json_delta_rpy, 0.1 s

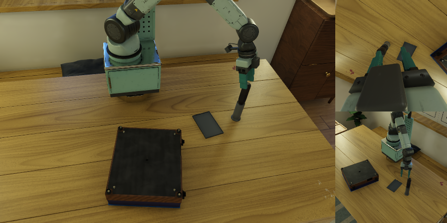R 311 448 268, 21 19 -96, 66 -75 0, 53. Camera 1063 -76 973, -66 17 -73, 20 98 5

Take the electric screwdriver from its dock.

{"arm": {"position": {"x": -7.3, "y": 9.1, "z": -2.8}, "rotation": {"roll": 1.0, "pitch": -1.0, "yaw": 2.2}}}
